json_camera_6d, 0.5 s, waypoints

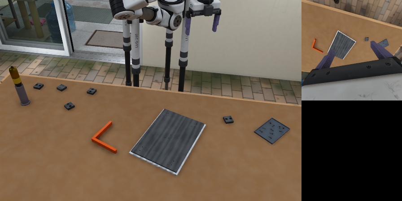R 208 -291 1113, -1 77 64, 96 -17 22, 110. Base. Camera 1671, 1 -77 -64
{"arm": {"position": [0.208, -0.291, 1.113], "rotation": [-0.281, -0.620, 0.733, 0.960, -0.173, 0.222], "gripper": 0.110}, "base": [0.000, 0.000, 0.000]}

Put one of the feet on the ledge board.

{"arm": {"position": [0.208, -0.291, 1.113], "rotation": [-0.281, -0.620, 0.733, 0.960, -0.172, 0.222], "gripper": 0.110}, "base": [-0.010, -0.021, -0.138]}
